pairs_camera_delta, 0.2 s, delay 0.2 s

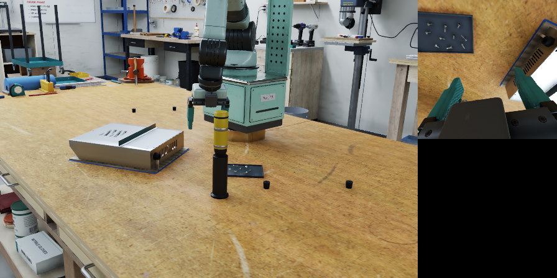R -7 -46 1245, -8 86 51, -98 1 -17, 90. Camera 1217, 1 -96 -29

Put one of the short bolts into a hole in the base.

position x=+81 y=+16 z=-36 rotation rx=+5.5 ry=-10.5 rz=-2.6
